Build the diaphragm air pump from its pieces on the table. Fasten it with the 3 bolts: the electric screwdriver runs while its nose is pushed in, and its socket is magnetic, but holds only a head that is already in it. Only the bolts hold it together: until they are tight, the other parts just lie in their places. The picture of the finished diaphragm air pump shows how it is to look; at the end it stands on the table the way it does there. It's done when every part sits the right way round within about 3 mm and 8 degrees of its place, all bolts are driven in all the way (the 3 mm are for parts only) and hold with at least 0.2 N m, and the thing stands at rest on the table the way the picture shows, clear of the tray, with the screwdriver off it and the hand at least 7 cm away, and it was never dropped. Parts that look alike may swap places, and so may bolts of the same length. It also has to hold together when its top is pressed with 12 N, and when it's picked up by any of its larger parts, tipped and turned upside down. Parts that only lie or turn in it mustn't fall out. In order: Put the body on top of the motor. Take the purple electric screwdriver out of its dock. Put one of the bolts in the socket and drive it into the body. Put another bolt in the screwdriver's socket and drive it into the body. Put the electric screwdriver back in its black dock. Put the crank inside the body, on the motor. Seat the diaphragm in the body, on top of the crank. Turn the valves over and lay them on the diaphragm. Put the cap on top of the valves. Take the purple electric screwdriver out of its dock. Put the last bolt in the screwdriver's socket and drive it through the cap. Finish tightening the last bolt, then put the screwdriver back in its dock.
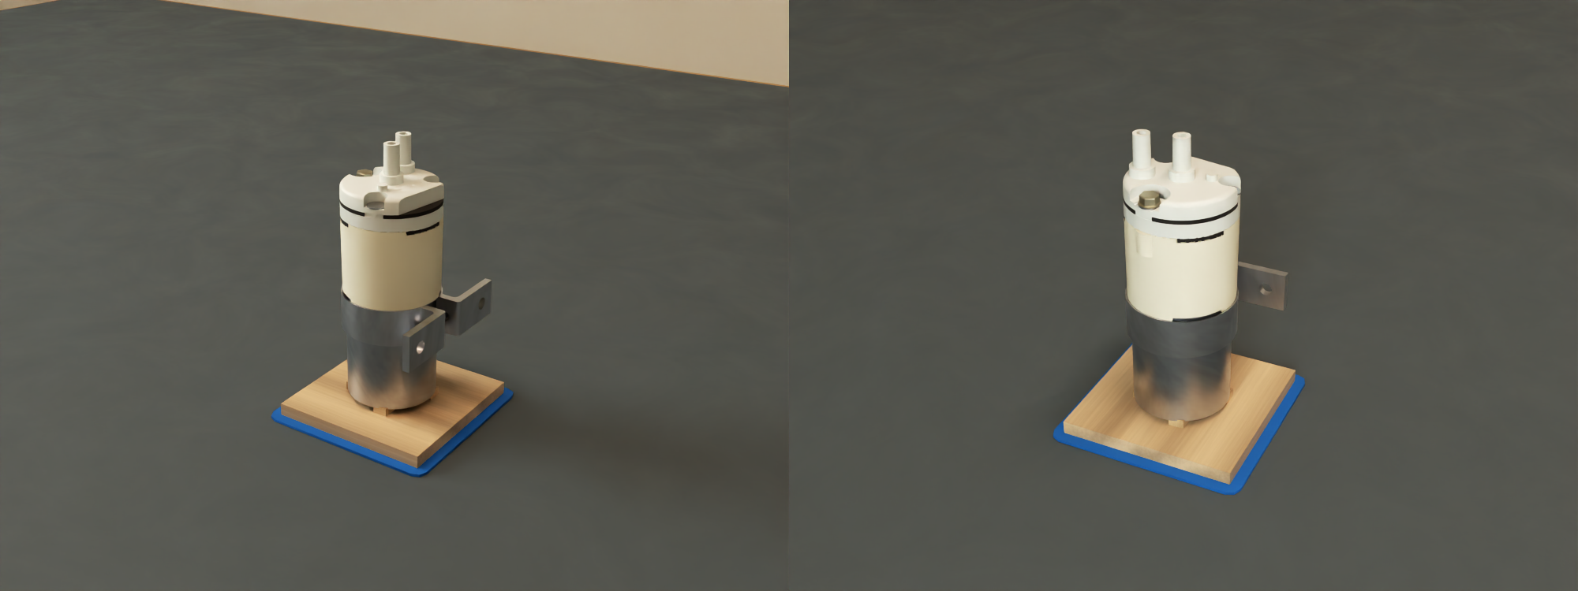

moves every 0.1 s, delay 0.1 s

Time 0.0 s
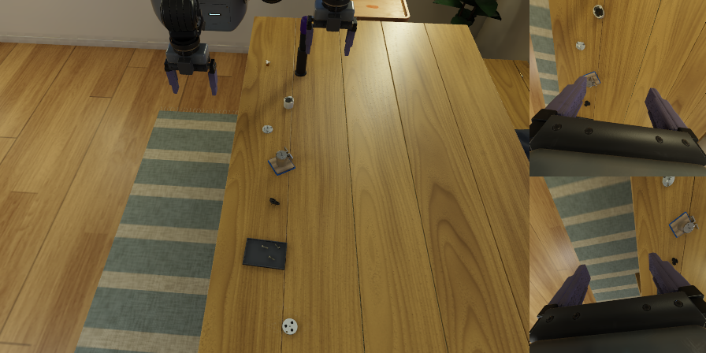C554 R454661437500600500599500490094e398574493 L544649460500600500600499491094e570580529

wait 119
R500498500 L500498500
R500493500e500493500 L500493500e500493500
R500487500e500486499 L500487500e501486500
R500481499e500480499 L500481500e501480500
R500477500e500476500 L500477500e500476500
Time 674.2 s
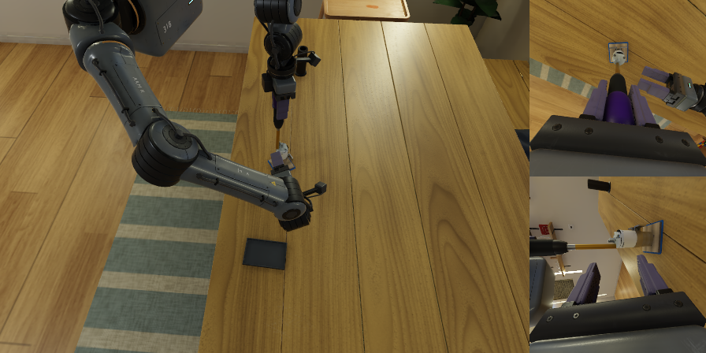C554 R510703406489531594530592473060e454624352 L510670425500600499522499402035e529591494

L500506500
L500508500
L500501500
L500498500
L500505500
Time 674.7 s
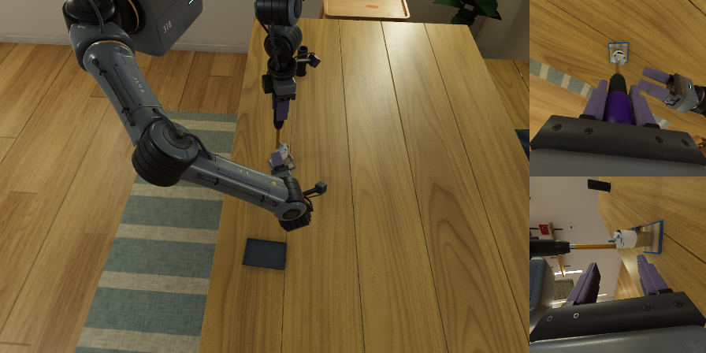C554 R510703406489531594530592473060e454624352 L510671424500600499523499403035e529592494

L500507500
L500500500
L500498500
L500505500
L500507500
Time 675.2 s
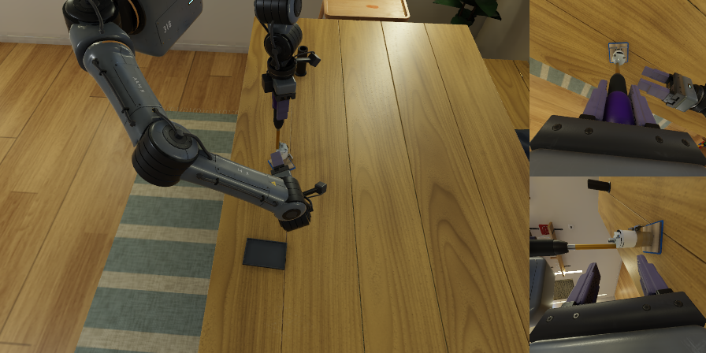C554 R510703406489531594530592473060e454624352 L510670424500600499522499403035e529592493

L500500500
L500498500
L500505500
L500507500
L500501500
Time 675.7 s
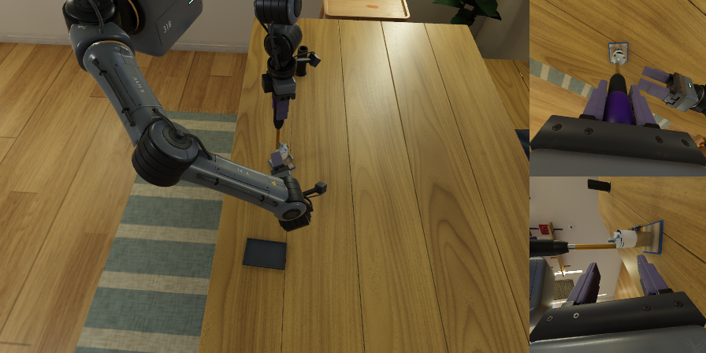C554 R510703406489531594530592473060e454624352 L510671424500600499522499403035e529592493

L500498500
L500504501
L500507500
L501501500
L500498500
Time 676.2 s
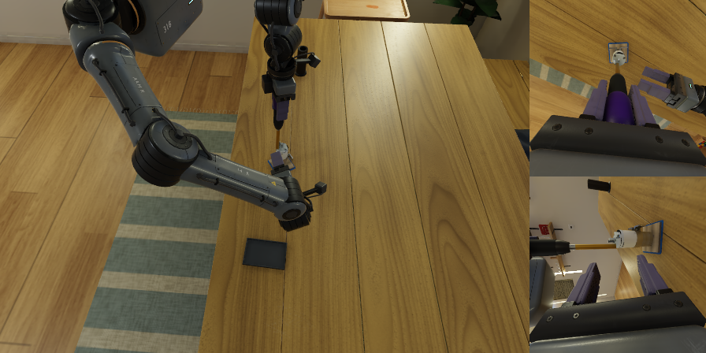C554 R510703406489531594530592473060e454624352 L510671424499600499523499403035e529592494

L500505500
L500507500
L500500500
L500498500
L500505500
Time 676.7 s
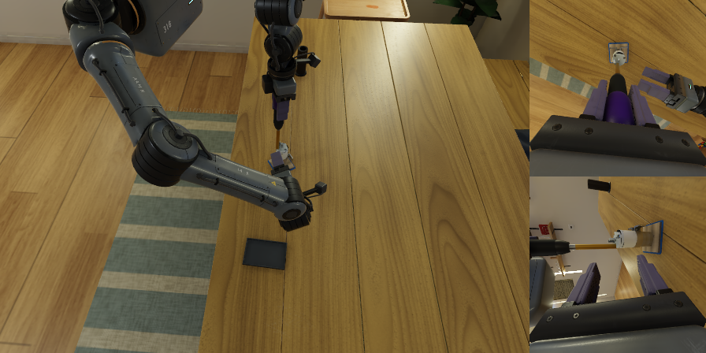C554 R510703406489531594530592473060e454624352 L510671424500600499523500403035e529592493

L500507500
L500500500
L500498500
L500505501
L500507500
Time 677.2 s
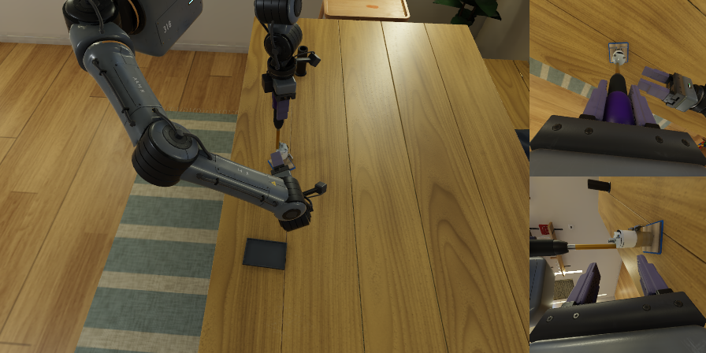C554 R510703406489531594530592473060e454624352 L510670424500600499522499403035e529592493

L500501500
L500498500
L500505500
L500507500
L500500500
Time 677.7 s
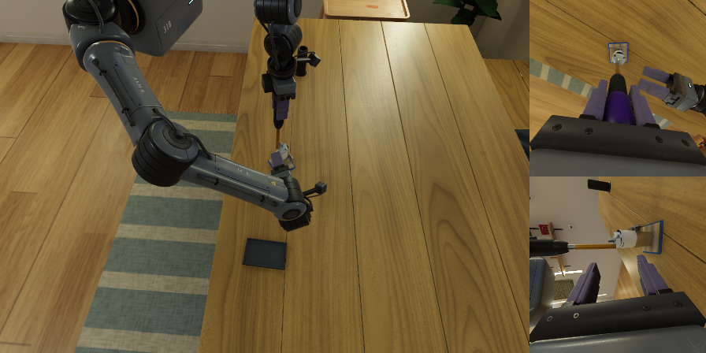C554 R510703406489531594530592473060e454624352 L510671424500600499522499403035e529592494

L500498500
L500505500
L500507500
L500501500
L500498500
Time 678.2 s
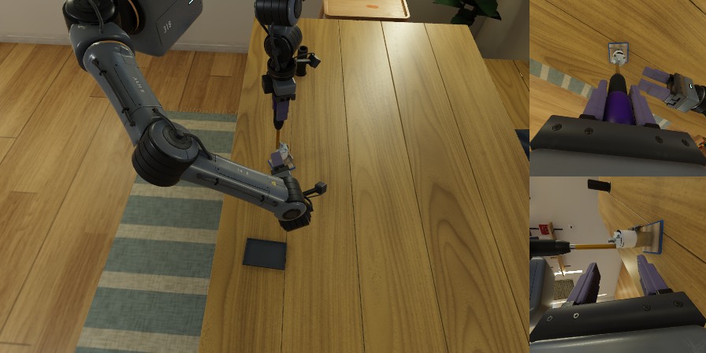C554 R510703406489531594530592473060e454624352 L510671424500600499523499403035e529592493

L500504500
L500507500
L500501500
L500498500
L500505500
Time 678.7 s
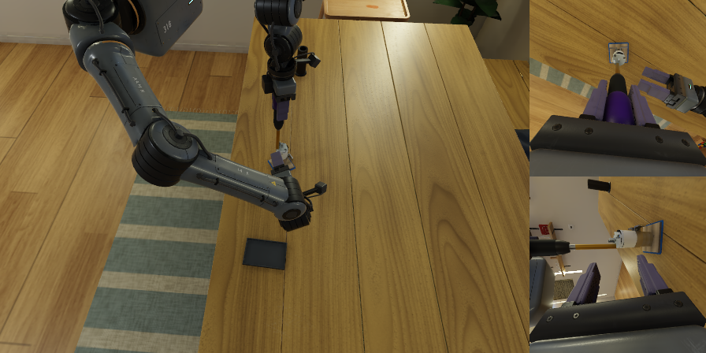C554 R510703406489531594530592473060e454624352 L510671424500600499523500403035e529592493

L500507500
L500500500
L500498500
L500505501
L500507500
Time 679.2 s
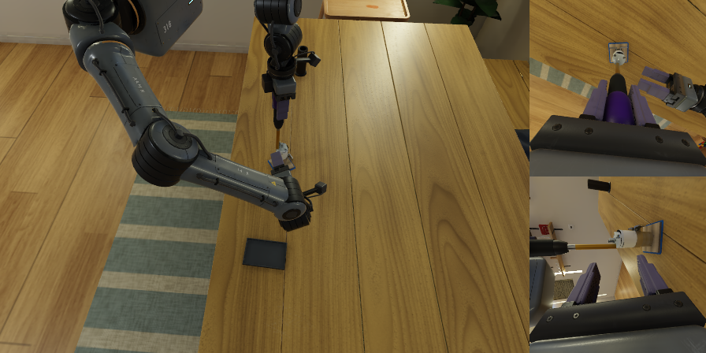C554 R510703406489531594530592473060e454624352 L510670424500600499522499403035e529592493

L501501500
L500498500
L500504500
L500507500
L500501500
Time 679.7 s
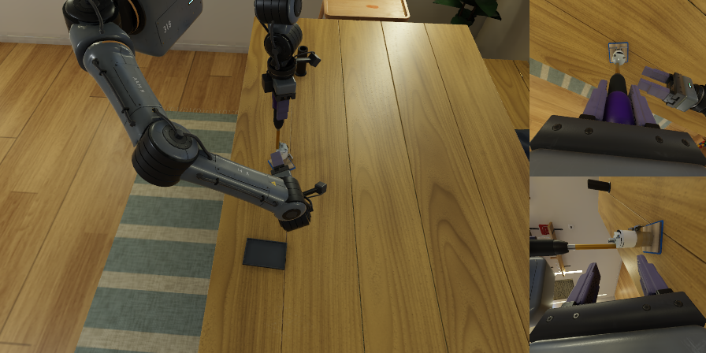C554 R510703406489531594530592473060e454624352 L510671424500600499522499403035e529592494

L500498500
L500505500
L500507500
L500500500
L500498500
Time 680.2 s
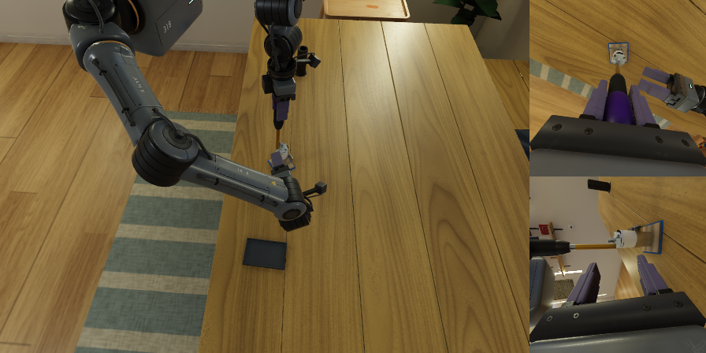C554 R510703406489531594530592473060e454624352 L510671424500600499523500403035e529592493

L500505500
L500507500
L500501500
L500498500
L500504500
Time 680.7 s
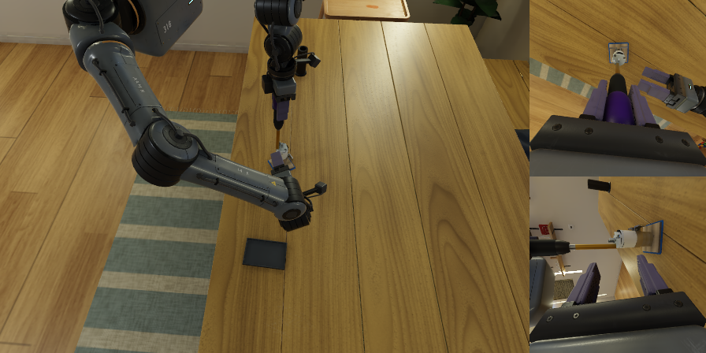C554 R510703406489531594530592473060e454624352 L510671424500600499523500403035e529592493

L500507500
L500501500
L500498500
L500505501
L500507500
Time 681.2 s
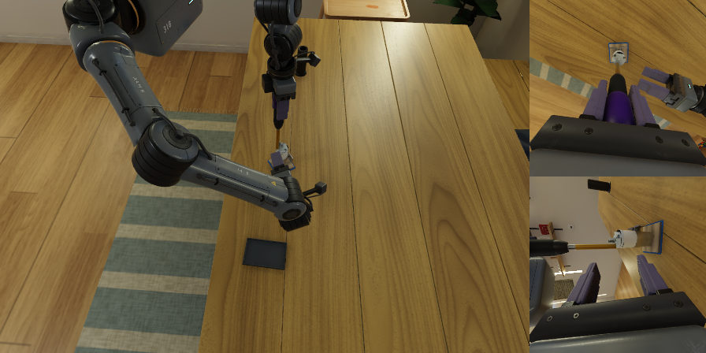C554 R510703406489531594530592473060e454624352 L510670424500600499523499403035e529592493

L500500500
L500498500
L500505500
L500508500
L500501500
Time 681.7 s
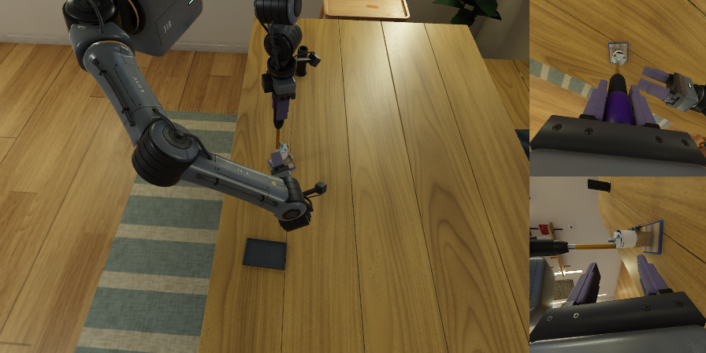C554 R510703406489531594530592473060e454624352 L510671424500600499522499403035e529592494

L500498500
L500504500
L500507500
L500501500
L500496500
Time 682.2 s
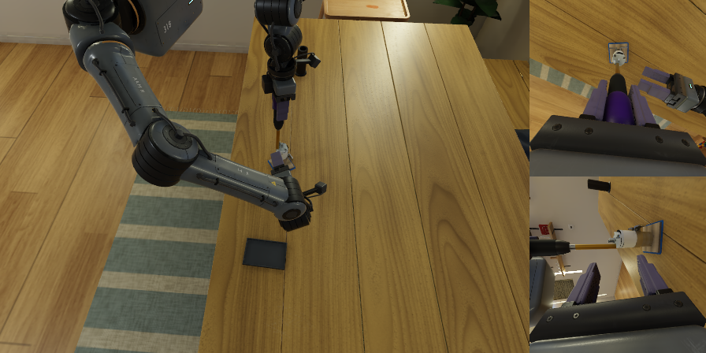C554 R510703406489531594530592473060e454624352 L510671424500600499523499403035e529592493

hold
hold
hold
hold
L500501500
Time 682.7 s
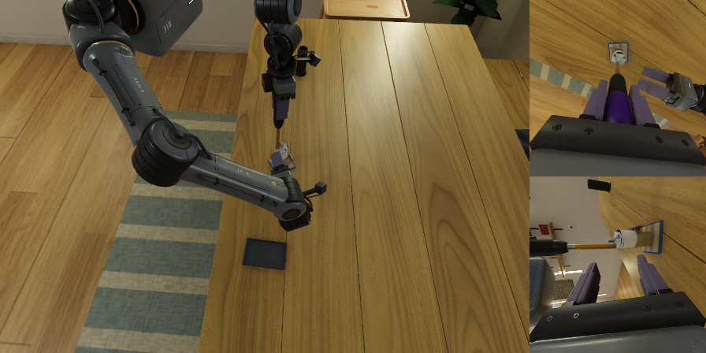C554 R510703406489531595530592473060e454624352 L510670424500600499522499402035e529591494

L500506500
L500508500
L500501500
L500498500
L500505500
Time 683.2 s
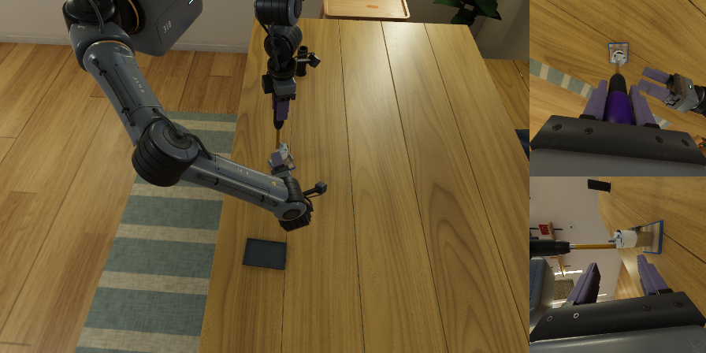C554 R510703406489531594530592473060e454624352 L510671424500600499523499403035e529592493

L500507500
L500500500
L500498500
L500505500
L500507500
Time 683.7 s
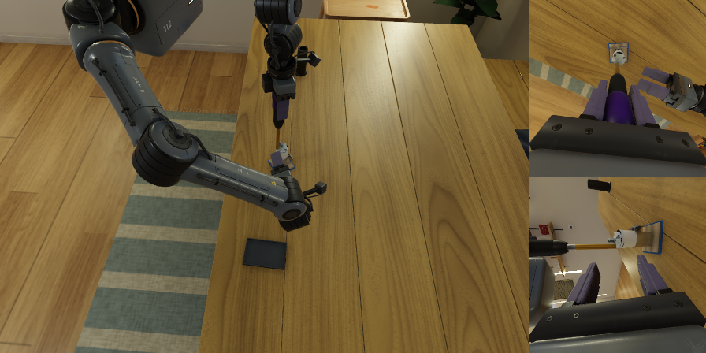C554 R510703406489531594530592473060e454624352 L510670424500600499522499403035e529592493

L500500500
L500498500
L500505500
L500507500
L500501500
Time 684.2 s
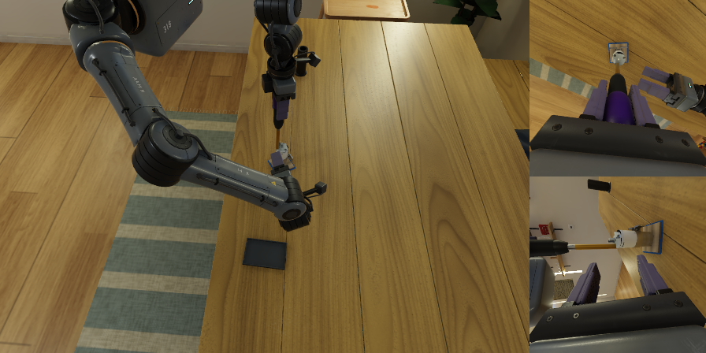C554 R510703406489531594530592473060e454624352 L510671424500600499522499403035e529592493

L500498500
L500504500
L500507500
L500501500
L500498500
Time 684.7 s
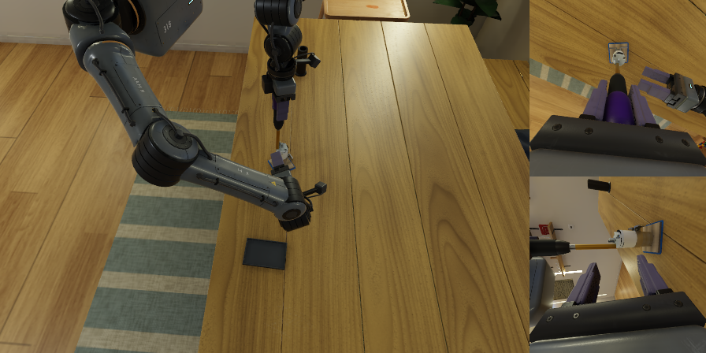C554 R510703406489531594530592473060e454624352 L510671424500600499523499403035e529592493

L500505500
L500507500
L500500500
L500498500
L500505501
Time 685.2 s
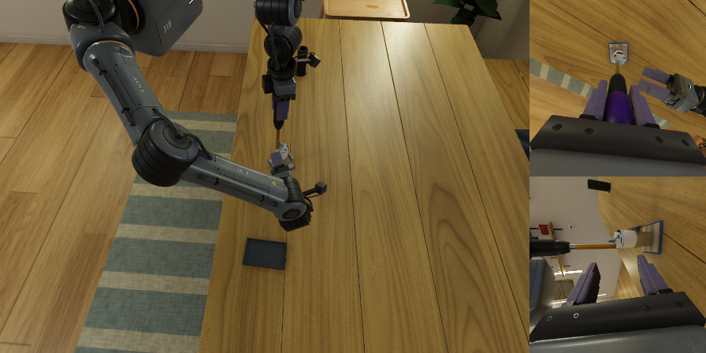C554 R510703406489531594530592473060e454624352 L510671424500600499523500403035e529592493

L500507500
L500501500
L500498500
L500504500
L500507500
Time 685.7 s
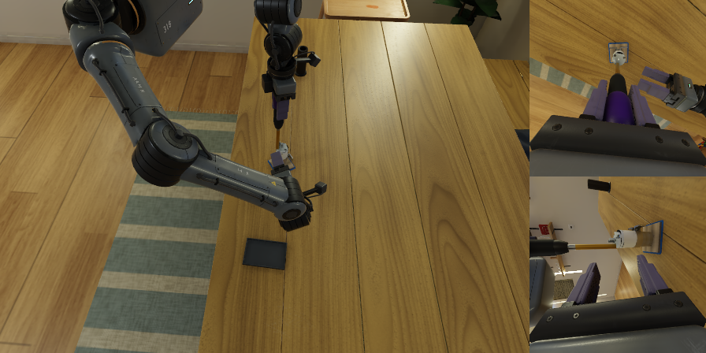C554 R510703406489531594530592473060e454624352 L510670424500600499522499403035e529592493

L500501500
L500498500
L500505500
L500507500
L500500500
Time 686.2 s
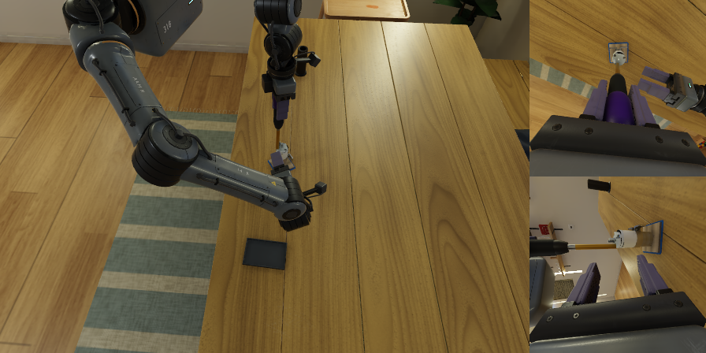C554 R510703406489531594530592473060e454624352 L510671424500600499522499403035e529592493

L500498500
L500505500
L500507500
L500501500
L500498500
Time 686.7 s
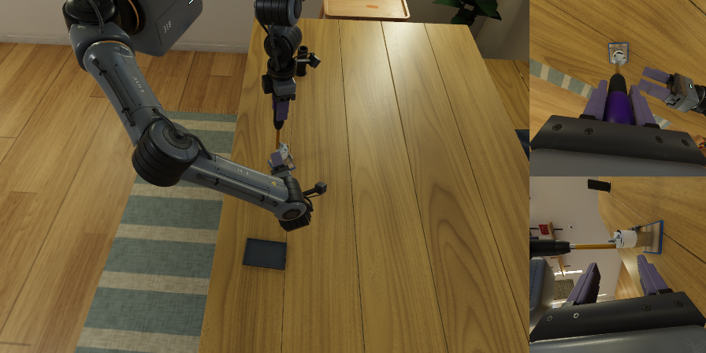C554 R510703406489531594530592473060e454624352 L510671424500600499523500403035e529592493

L500504500
L500507500
L500501500
L500498500
L500505501
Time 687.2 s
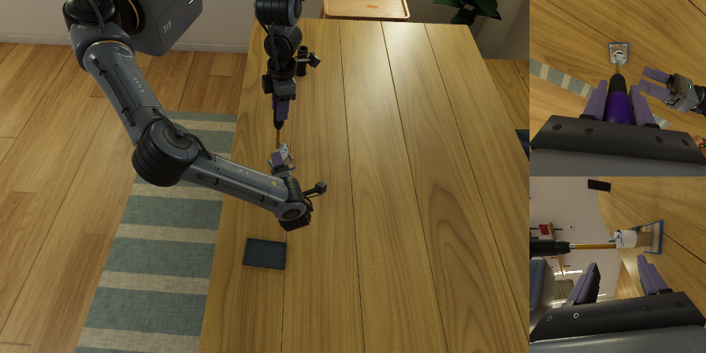C554 R510703406489531594530592473060e454624352 L510671424500600499523500403035e529592493

L500507500
L500500500
L500499500
L500505500
L500507500
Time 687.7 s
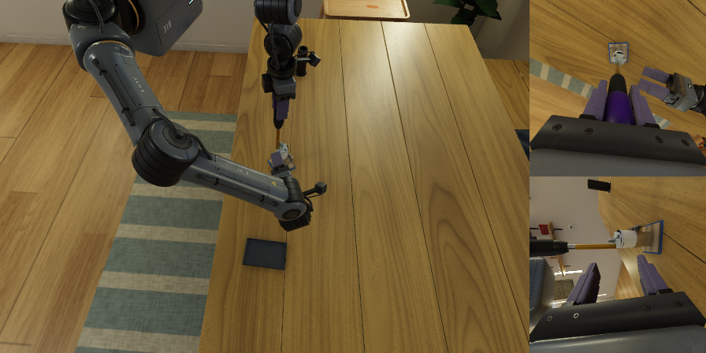C554 R510703406489531594530592473060e454624352 L510671424500600499522499403035e529592493

L500500500
L500498500
L500505500
L500507500
L500500500
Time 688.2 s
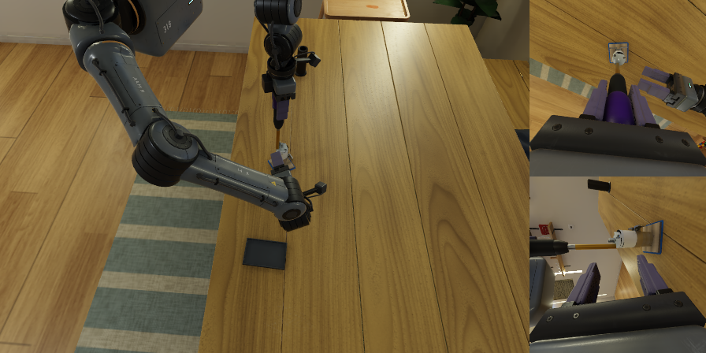C554 R510703406489531594530592473060e454624352 L510671424500600499522499403035e529592493

L500498500
L500505500
L500507500
L500501500
L500498500
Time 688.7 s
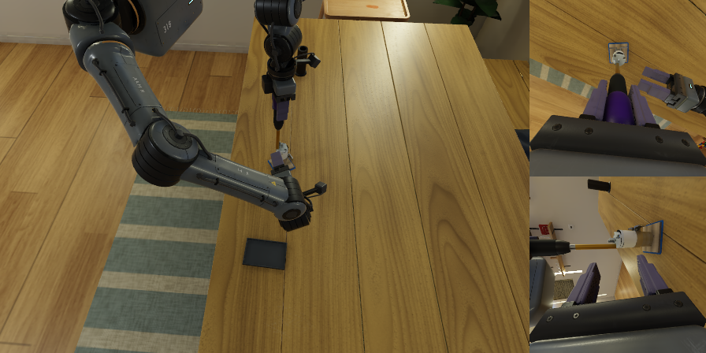C554 R510703406489531594530592473060e454624352 L510671424500600499523500403035e529592493

L500504500
L500507500
L500501500
L500498500
L500505500
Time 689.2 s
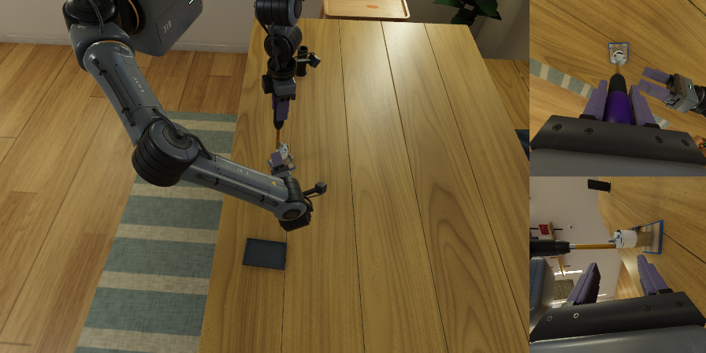C554 R510703406489531594530592473060e454624352 L510671424500600499523500403035e529592493

L500507500
L500500500
L500498500
L500505501
L500507500
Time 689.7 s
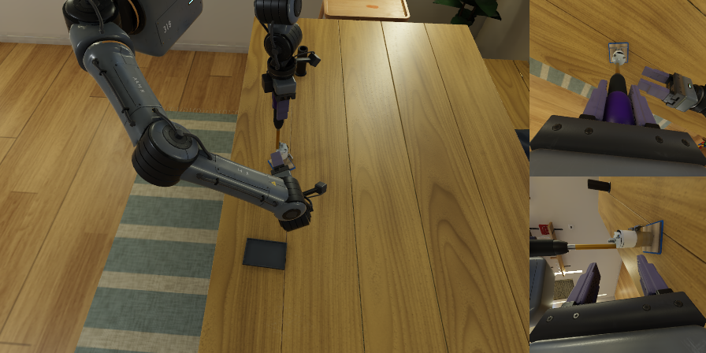C554 R510703406489531594530592473060e454624352 L510670424500600499522499403035e529592493

L500501500
L500498500
L500504500
L500507500
L500501500
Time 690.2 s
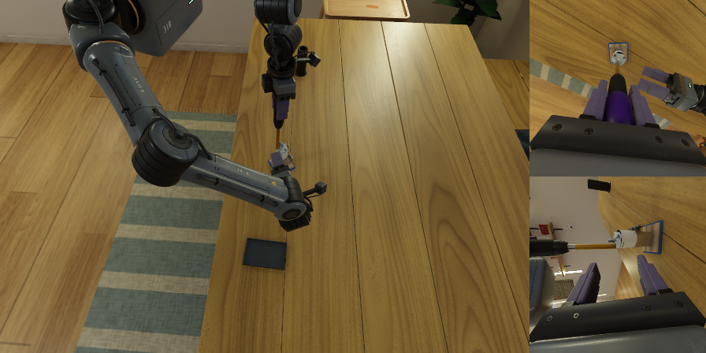C554 R510703406489531594530592473060e454624352 L510671424500600499522499403035e529592493

L500498500
L500505500
L500507500
L500500500
L500496500
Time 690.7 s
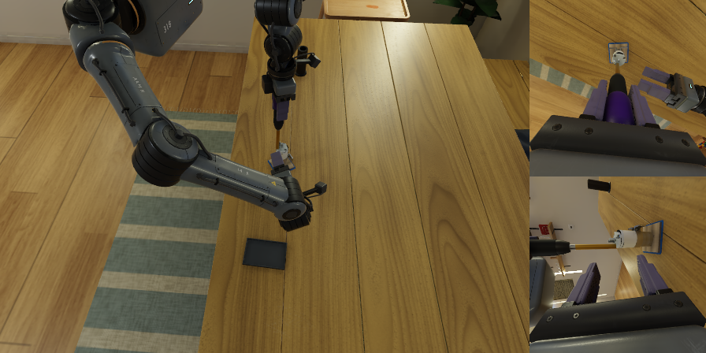C554 R510703406489531594530592473060e454624352 L510671424500600499523500403035e529592493

hold
hold
hold
hold
L500501500
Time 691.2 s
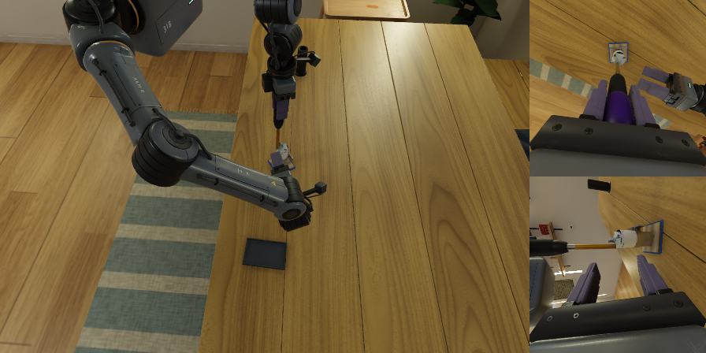C554 R510703406489531594530592473060e454624352 L510670424500600499522499402035e529591494

L500506500
L500508500
L500501500
L500498500
L500504500
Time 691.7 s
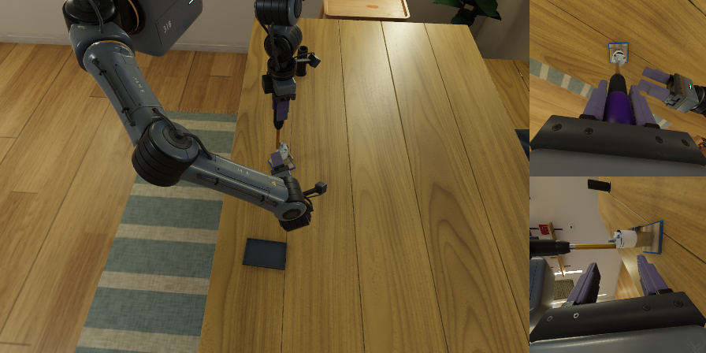C554 R510703406489531594530592473060e454624352 L510671424500600499523499403035e529592493

L500508500
L500501500
L500498500
L500504500
L500508500
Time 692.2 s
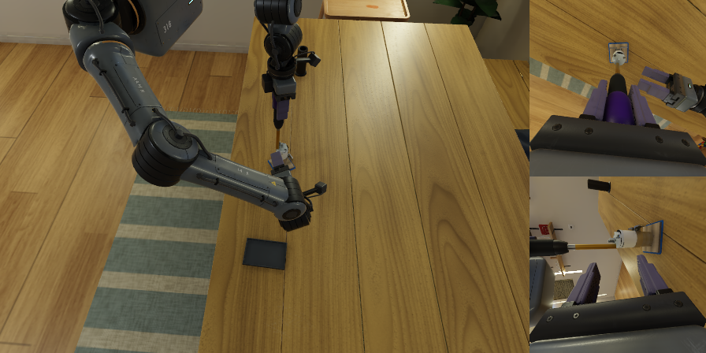C554 R510703406489531594530592473060e454624352 L510670424500600499522499403035e529592493

L500501500
L500498500
L500504500
L500508500
L500501500
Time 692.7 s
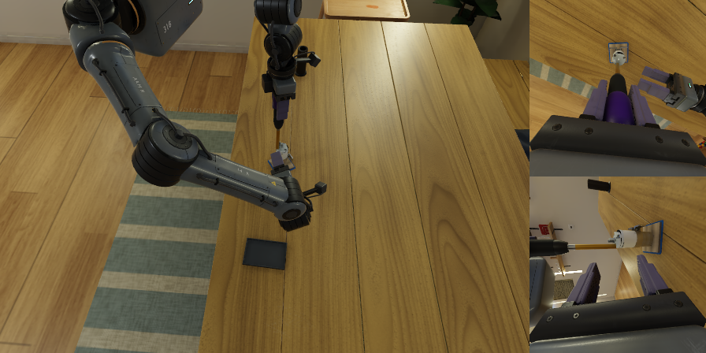C554 R510703406489531594530592473060e454624352 L510671424500600499522499403035e529592493

L500498500
L500504501
L500508500
L500501500
L500498500
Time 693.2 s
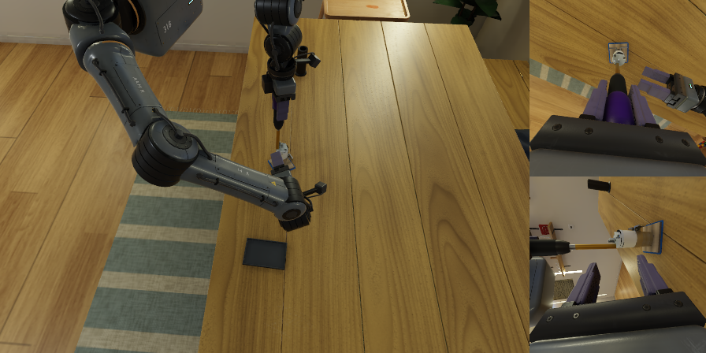C554 R510703406489531594530592473060e454624352 L510671424500600499523499403035e529592494

L500504500
L500508500
L500501500
L500498500
L500504500
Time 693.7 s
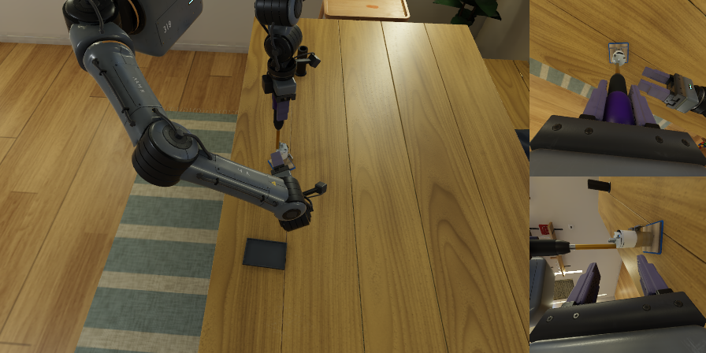C554 R510703406489531594530592473060e454624352 L510671424500600499523500403035e529592493

L500508500
L500501500
L500498500
L500504500
L500508500
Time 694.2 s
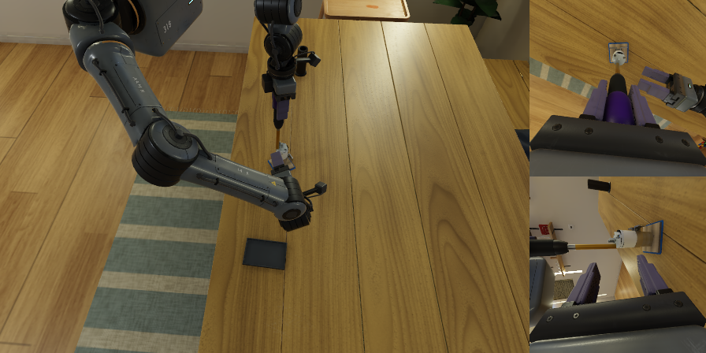C554 R510703406489531594530592473060e454624352 L510670424500600499522499403035e529592493

L500501500
L500498500
L500504500
L500508500
L500501500
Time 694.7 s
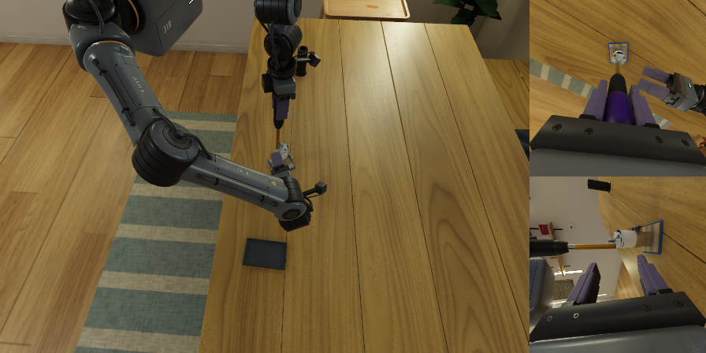C554 R510703406489531594530592473060e454624352 L510671424500600499522499403035e529592493

L500498500
L500504501
L500508500
L500501500
L500498500
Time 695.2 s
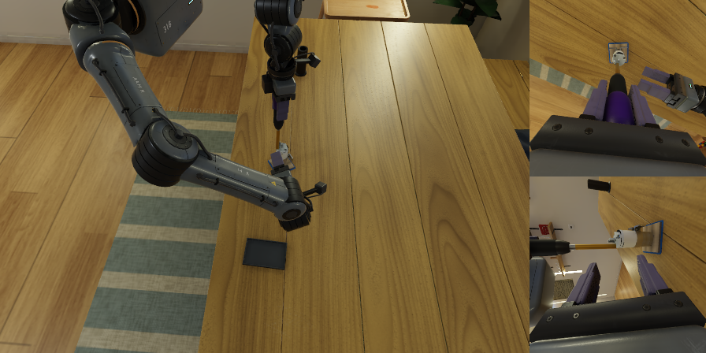C554 R510703406489531594530592473060e454624352 L510671424500600499523499403035e529592494

L500504500
L500508500
L500501500
L500498500
L500504500
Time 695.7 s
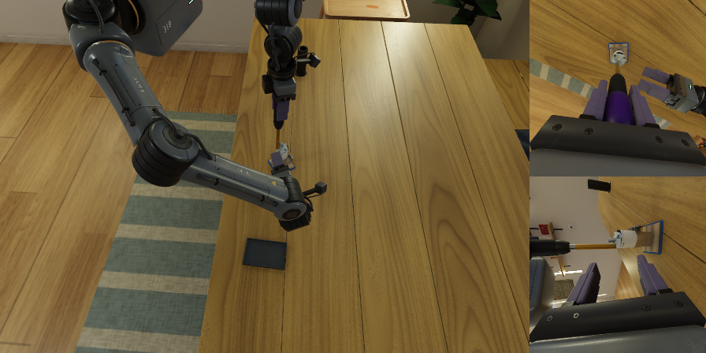C554 R510703406489531594530592473060e454624352 L510671424500600499523500403035e529592493

L500508500
L500501500
L500498500
L500504500
L500508500
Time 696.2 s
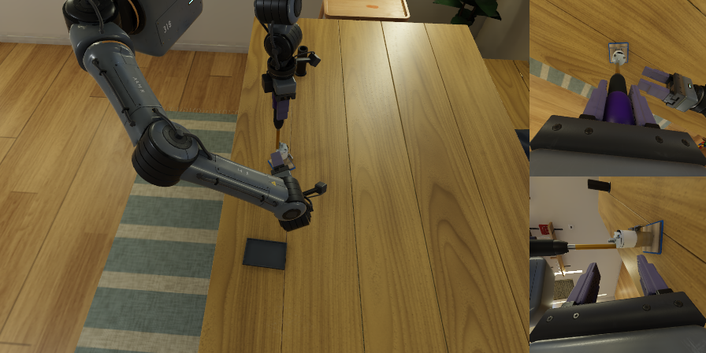C554 R510703406489531594530592473060e454624352 L510670424500600499522500403035e529592493

L500501500
L500498500
L500504501
L500508500
L500502500
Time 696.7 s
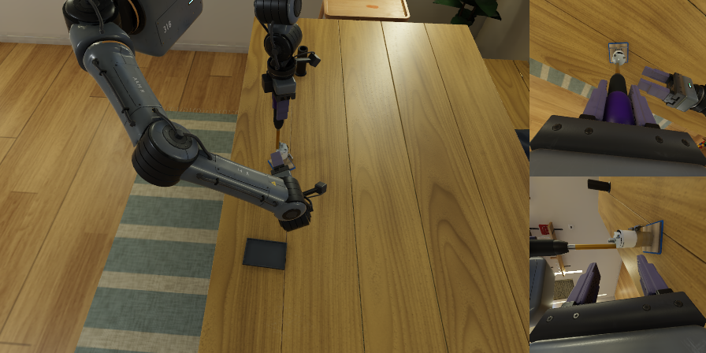C554 R510703406489531594530592473060e454624352 L510671424500600499522499403035e529592494

L500498500
L500504500
L500507500
L500501500
L500498500
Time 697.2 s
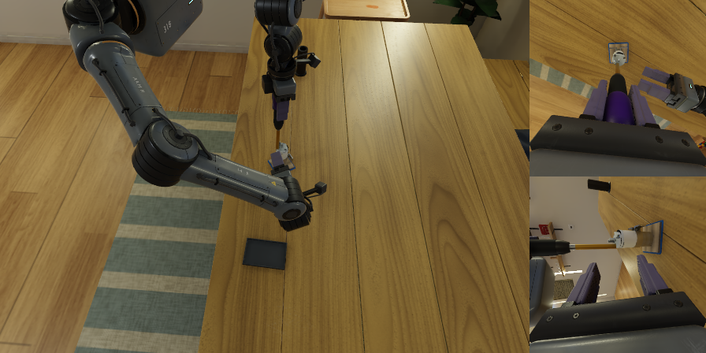C554 R510703406489531594530592473060e454624352 L510671424500600499523499403035e529592493

L500504500
L500508500
L500501500
L500498500
L500504501
